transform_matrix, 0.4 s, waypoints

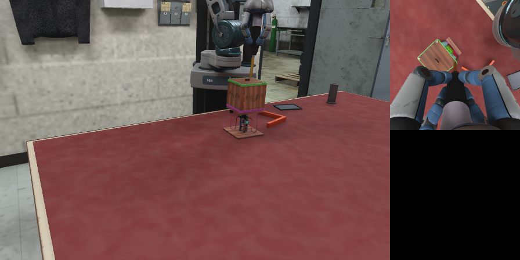R 367 152 1091, 11 -3 -99, -57 82 -9, 25, tips 0 -20 156, 22 0 156, 0 24 157, -22 0 156. Base. Camera 1516 47 1169, -93 -9 -36, -10 99 2
matrix: -0.814 -0.569 0.113 0.367 -0.576 0.817 -0.035 0.152 -0.072 -0.093 -0.993 1.091; gripper: 0.025; thumb: 0.000 -0.020 0.156; index: 0.022 0.000 0.156; middle: 0.000 0.024 0.157; ring: -0.022 0.000 0.156
base: 0.000 0.000 0.000

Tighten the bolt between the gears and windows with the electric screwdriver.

matrix: -0.814 -0.570 0.110 0.366 -0.576 0.817 -0.031 0.152 -0.072 -0.088 -0.993 1.095; gripper: 0.011; thumb: 0.000 0.004 0.142; index: -0.015 0.000 0.131; middle: 0.000 -0.016 0.130; ring: 0.015 0.000 0.132
